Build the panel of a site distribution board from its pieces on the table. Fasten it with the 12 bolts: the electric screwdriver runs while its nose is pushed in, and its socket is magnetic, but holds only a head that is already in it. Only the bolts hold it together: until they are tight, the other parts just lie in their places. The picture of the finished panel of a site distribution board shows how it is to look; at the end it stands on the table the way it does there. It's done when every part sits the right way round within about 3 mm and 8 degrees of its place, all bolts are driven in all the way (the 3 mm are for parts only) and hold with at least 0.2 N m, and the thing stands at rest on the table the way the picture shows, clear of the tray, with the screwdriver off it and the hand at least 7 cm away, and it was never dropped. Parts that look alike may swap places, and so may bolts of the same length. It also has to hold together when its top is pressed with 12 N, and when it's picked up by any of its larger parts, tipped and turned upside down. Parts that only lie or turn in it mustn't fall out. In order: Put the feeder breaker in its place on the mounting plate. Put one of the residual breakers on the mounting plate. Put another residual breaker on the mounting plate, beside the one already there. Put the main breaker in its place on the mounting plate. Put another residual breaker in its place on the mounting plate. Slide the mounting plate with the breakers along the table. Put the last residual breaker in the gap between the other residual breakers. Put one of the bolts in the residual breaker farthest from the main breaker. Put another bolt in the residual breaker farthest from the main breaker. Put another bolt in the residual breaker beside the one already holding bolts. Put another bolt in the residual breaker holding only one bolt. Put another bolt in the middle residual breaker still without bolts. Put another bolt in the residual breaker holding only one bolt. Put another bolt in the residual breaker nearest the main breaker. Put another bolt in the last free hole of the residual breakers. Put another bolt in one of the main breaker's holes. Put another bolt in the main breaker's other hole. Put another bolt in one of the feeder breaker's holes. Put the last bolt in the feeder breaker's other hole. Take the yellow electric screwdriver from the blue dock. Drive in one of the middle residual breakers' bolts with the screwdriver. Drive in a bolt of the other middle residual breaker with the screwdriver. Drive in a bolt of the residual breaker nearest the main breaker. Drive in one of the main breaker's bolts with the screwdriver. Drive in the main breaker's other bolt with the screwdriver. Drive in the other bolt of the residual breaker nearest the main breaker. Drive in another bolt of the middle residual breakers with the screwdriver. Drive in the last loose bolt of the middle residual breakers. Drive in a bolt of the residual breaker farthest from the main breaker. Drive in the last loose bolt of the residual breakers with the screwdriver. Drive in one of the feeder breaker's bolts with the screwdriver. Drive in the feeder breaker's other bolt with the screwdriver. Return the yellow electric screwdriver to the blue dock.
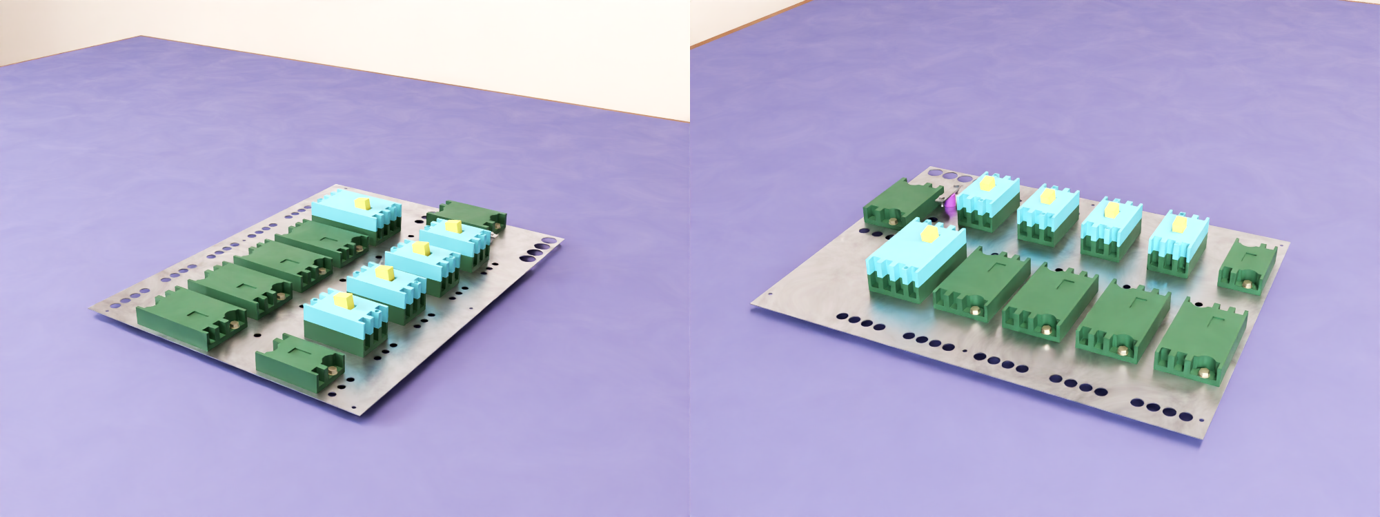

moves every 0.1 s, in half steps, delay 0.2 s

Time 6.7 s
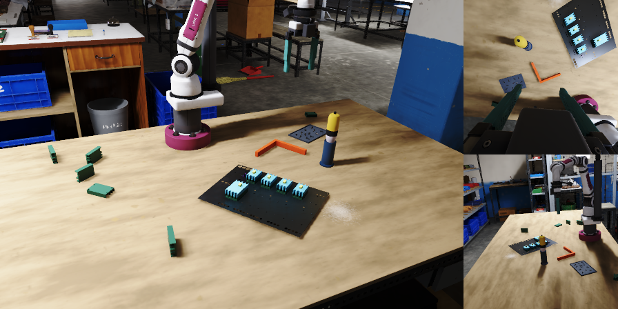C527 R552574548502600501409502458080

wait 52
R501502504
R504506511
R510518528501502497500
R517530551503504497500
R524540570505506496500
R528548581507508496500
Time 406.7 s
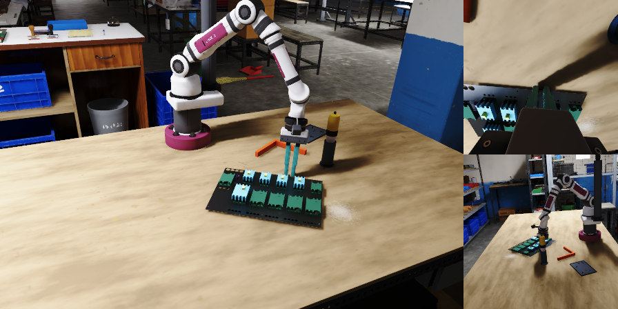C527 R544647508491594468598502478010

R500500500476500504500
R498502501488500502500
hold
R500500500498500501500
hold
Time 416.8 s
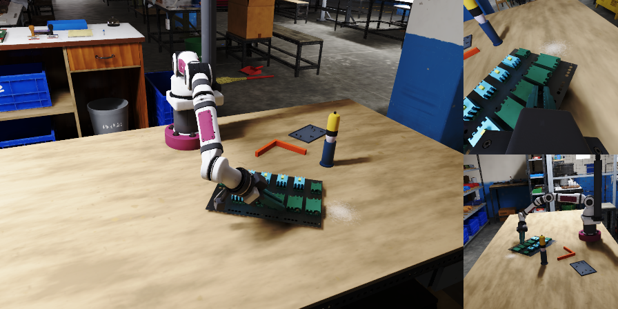C527 R534643462568563537526527407020

hold
hold
hold
hold
hold
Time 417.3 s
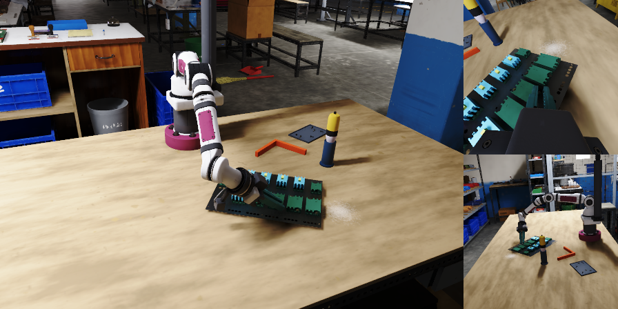C527 R534643462568563537526527407010

hold
hold
hold
hold
hold
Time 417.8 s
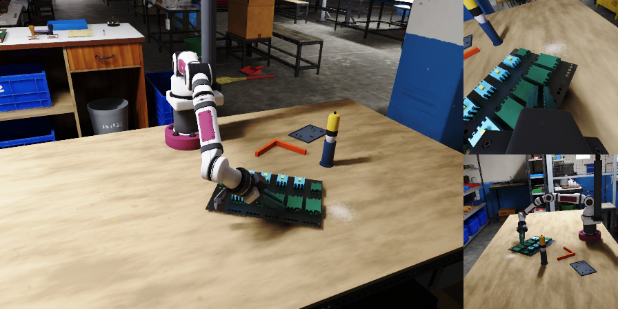C527 R534643462568563537526527407010

hold
hold
hold
hold
hold
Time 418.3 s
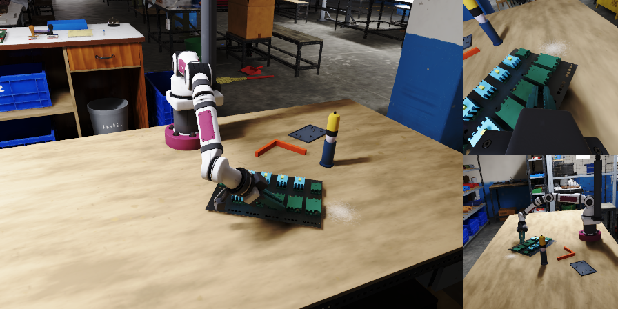C527 R534643462568563537526527407010

hold
hold
hold
hold
hold
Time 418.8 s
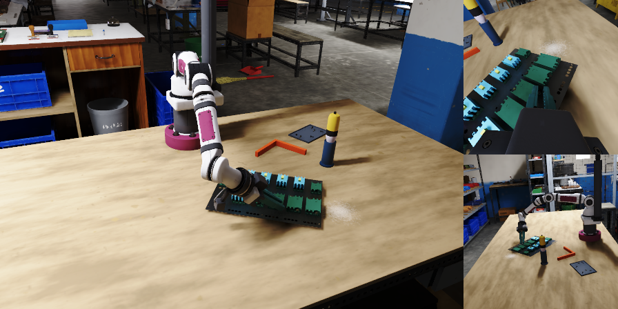C527 R534643462568563537526527407010

hold
hold
hold
hold
hold
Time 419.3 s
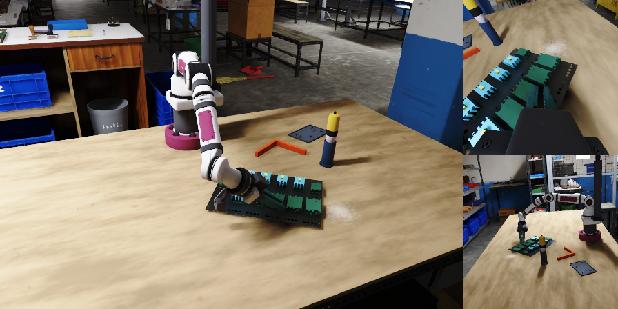C527 R534643462568563537526527407010

hold
hold
hold
hold
hold
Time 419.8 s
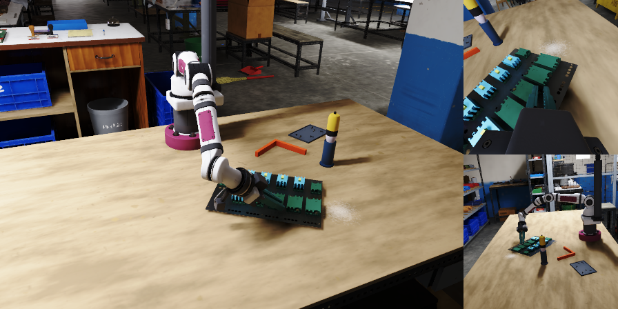C527 R534643462568563537526527407010

hold
hold
R500494500
R500488500
R503472509496498501500
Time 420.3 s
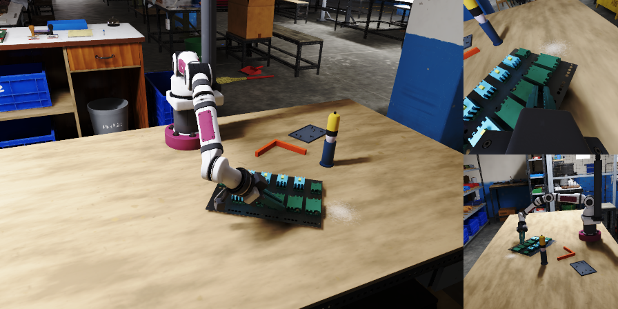C527 R534642462568563537526527407010

R507456521492492503500
R513442540488482502500
R519432557482474502500
R524430570478468503500
R524430576476464504500
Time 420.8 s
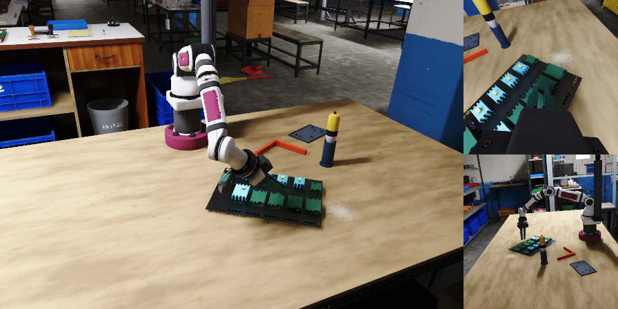C527 R537630470563568538536518408010

R526430582476460504500
R527434586476458504500
R528440588476456504500
R528446590477452501500
R530462593475448502500
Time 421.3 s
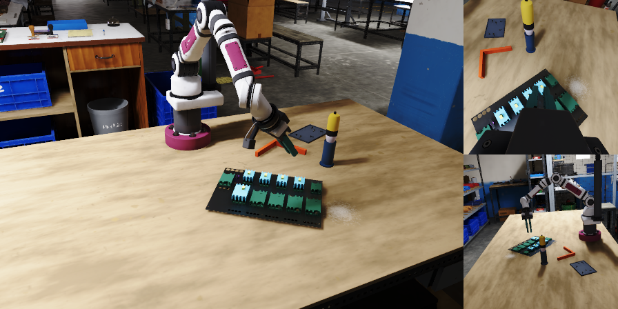C527 R543612492546579539565499424010

R531478597475444502500
R533492603475442500500
R533500605474440498500
R533502605475436500500
R535502604475436500500
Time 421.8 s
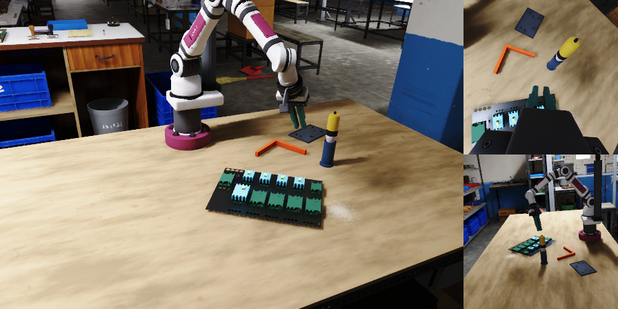C527 R551608518526589536594486468010

R535506604476436498500
R533510605478436497500
R531522599478440499500
R530536593480442498500
R530552589482446498500
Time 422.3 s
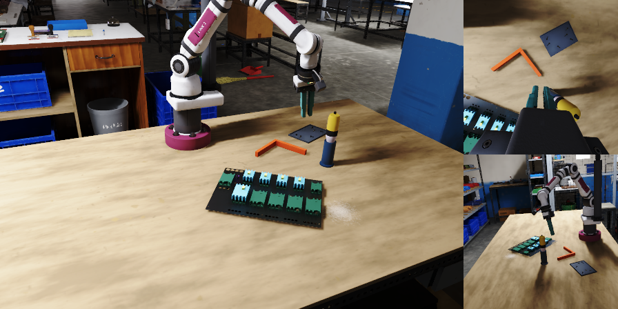C527 R560610545508597524595485529010

R529562585484448497500
R528566581485450499500
R529568579485450499500
R528572577484452497500
R525576574486456496500
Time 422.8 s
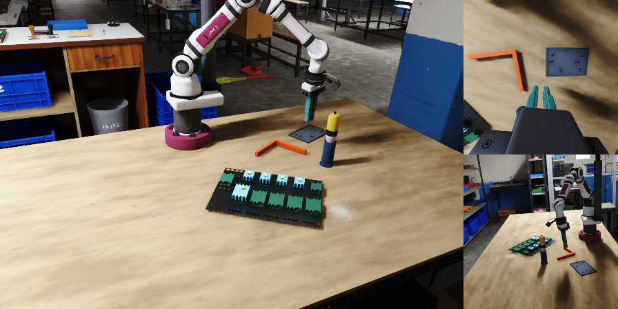C527 R568627567499600509570494572010

R521570563489462498500
R519560551491470499500
R513542533495482497500
R508524516499490498500
R502510506499496498500
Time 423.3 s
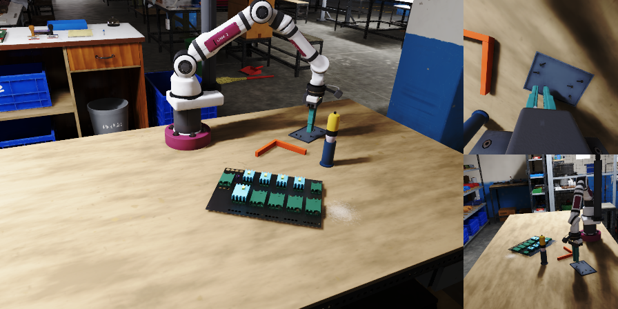C527 R573644582499600498544502590010

hold
hold
hold
hold
hold
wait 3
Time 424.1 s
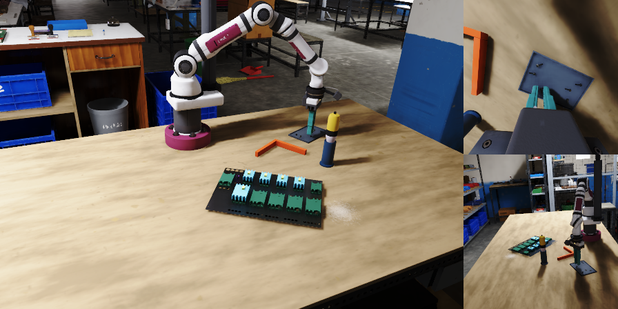C527 R573644582500600498543502590010

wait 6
R500502500
R502504499
R503508501
R500514500
R500516500
R500510500
R500506500
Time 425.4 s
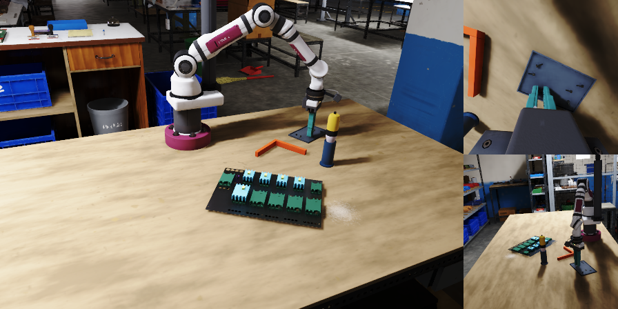C527 R574647582499600498543502590010

R500502500
hold
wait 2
R500500500500500500490
hold
hold
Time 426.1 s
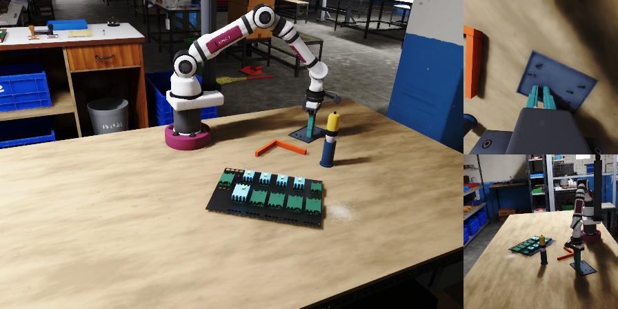C527 R574648582499600498543502590010

hold
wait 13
R500496500
R497490499
R491478492500504500500
R483466480500510500500
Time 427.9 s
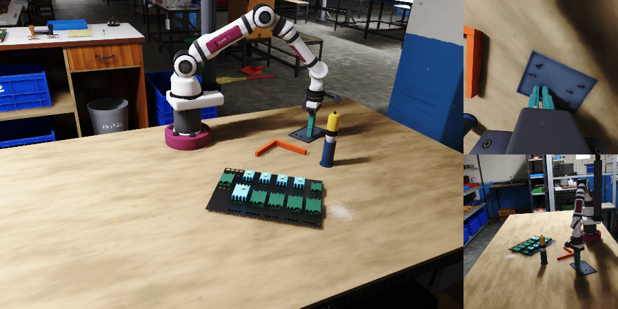C527 R573647582500600498543502590006

R469456464501520502500
R456448451501528502500
R449444441499534503500
R445444436499540503500
R442446433499544503500
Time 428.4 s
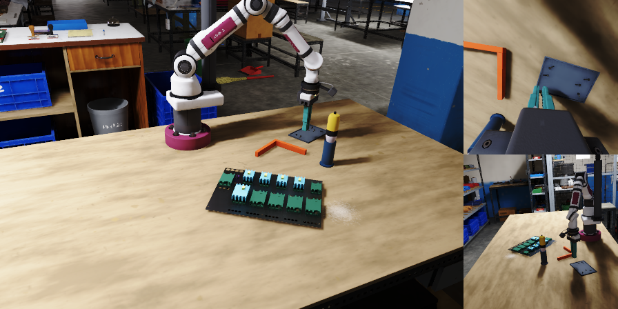C527 R563633570500600499563501577006

R445452430499548503500
R451462424499554504500
R456474420499558504500
R459486415497564503500
R464494411497566503500
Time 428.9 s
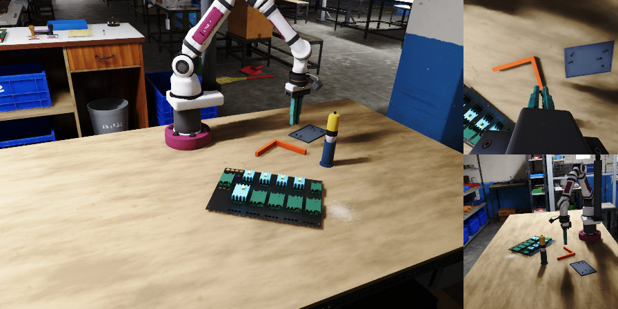C527 R550623553499600500590501544006

R470506411499564503500
R476518411498562501500
R489534413496558501500
R501548415496554501500
R506558418496548501500
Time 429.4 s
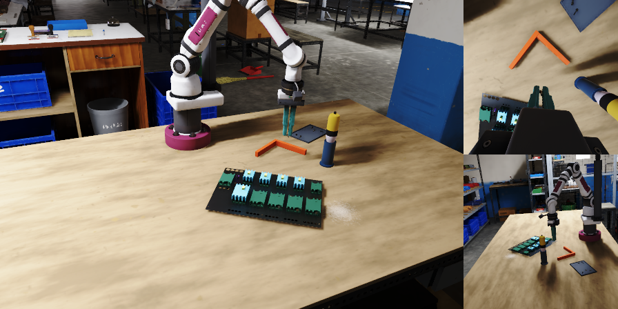C527 R543628528498600501598502482006

R508560423498542501500
R509554438497532499500
R505546454497524499500
R503532472
R502518487497504499500
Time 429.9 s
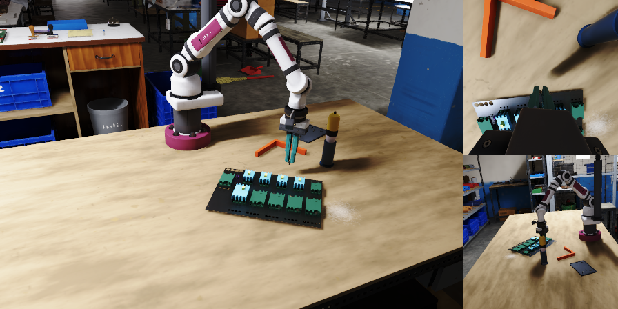C527 R545641513498600502589503454006

hold
hold
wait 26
R499502498
R498504494500502500500
R497508491500504500500
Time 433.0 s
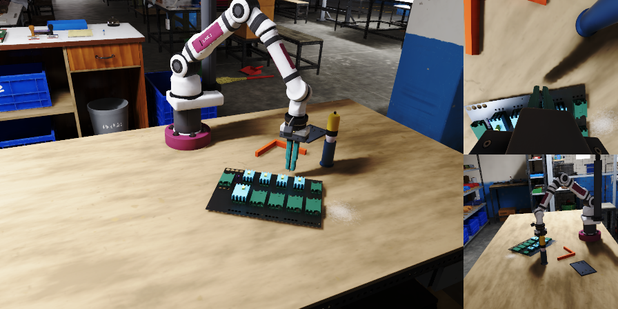C527 R545643511498600501588502452006

R497512486500504500500
R497512486
R499512490500502500500
R500508494
R499504498
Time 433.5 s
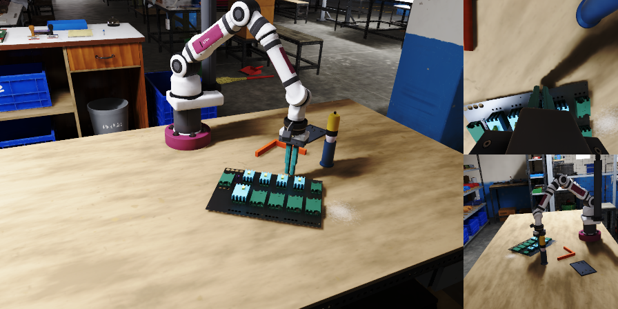C527 R545646508498600501586502450006

R500502500
hold
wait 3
R500500500500500500514
R500500500500500500505
hold
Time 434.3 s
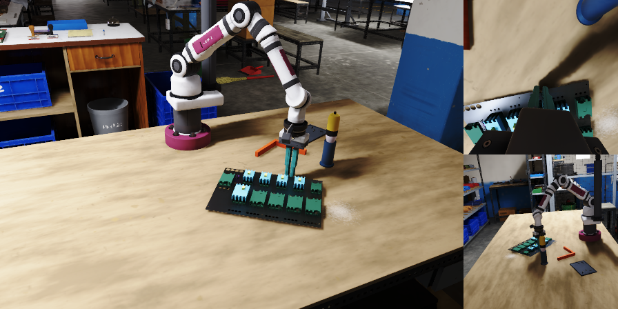C527 R545647508498600501586502450006

hold
hold
hold
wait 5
R500500500498500501500
R500500500494496502500
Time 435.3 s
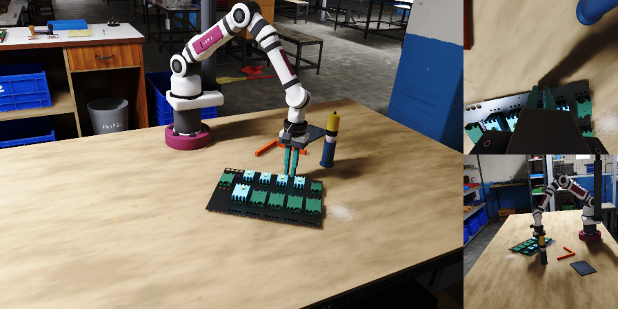C527 R545647508498600501586502449011

R500500500487488504500
R501500502474478511500
R501500502463470517500
R503502501457468517500
R500502500456472515500
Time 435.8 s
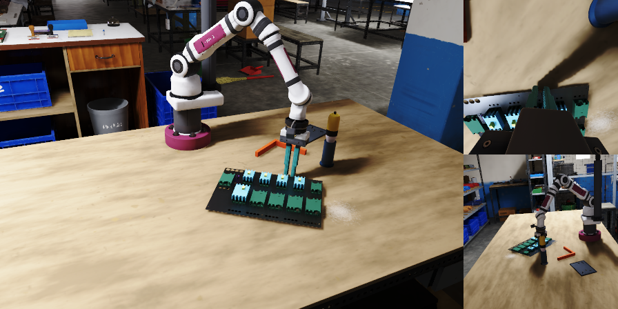C527 R545647508492598482593501463011

R498502501463480510500
R499502498471488508500
R499502498482496504500
R497500499492500503500
R500500500496500501500
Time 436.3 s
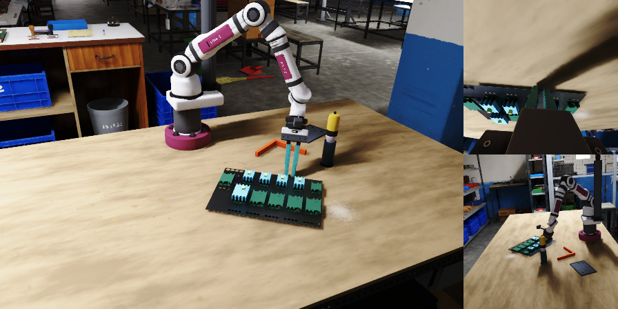C527 R544648508488587453598501478011

hold
hold
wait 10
R500500500500500500489
hold
hold
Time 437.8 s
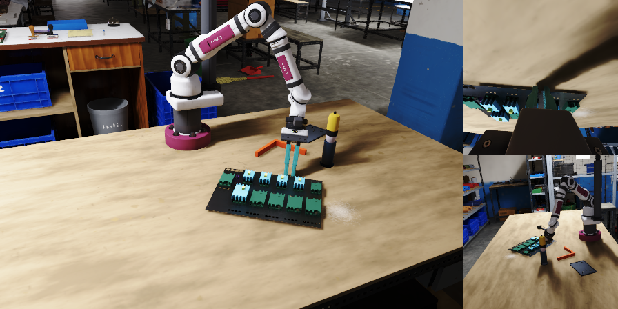C527 R544648508488586451598501478011

hold
hold
hold
hold
hold
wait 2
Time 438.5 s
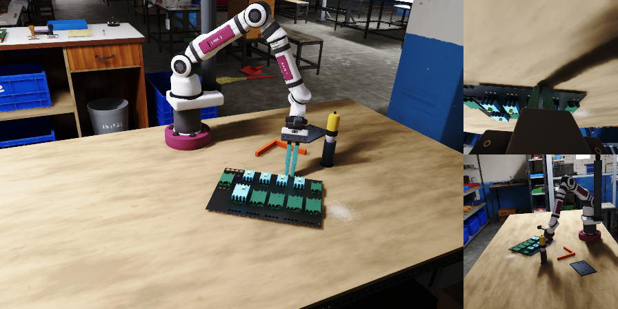C527 R544648508488586451598501478006

hold
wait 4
R500498500
R500494500
R498490501499502498500
R495482497499510496500
